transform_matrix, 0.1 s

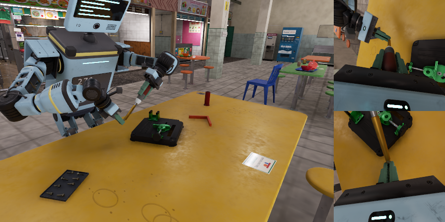R 525 -132 147, 9 57 -81, 99 -17 -1, 4. L 544 -12 255, -12 -69 -71, -17 72 -68, 30. Base. Camera 1229 -688 529, -58 74 -35, 78 63 3
right matrix: 0.141 0.986 0.094 0.525 0.802 -0.169 0.572 -0.132 0.580 -0.006 -0.815 0.147; gripper: 0.004
left matrix: -0.979 -0.165 -0.116 0.544 -0.039 0.718 -0.695 -0.012 0.198 -0.676 -0.710 0.255; gripper: 0.030
base: 0.000 0.000 0.000

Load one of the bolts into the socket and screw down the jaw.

right matrix: 0.140 0.986 0.095 0.525 0.800 -0.169 0.575 -0.130 0.583 -0.005 -0.813 0.148; gripper: 0.000
left matrix: -0.891 -0.438 -0.117 0.544 -0.239 0.674 -0.699 -0.013 0.385 -0.595 -0.705 0.256; gripper: 0.001
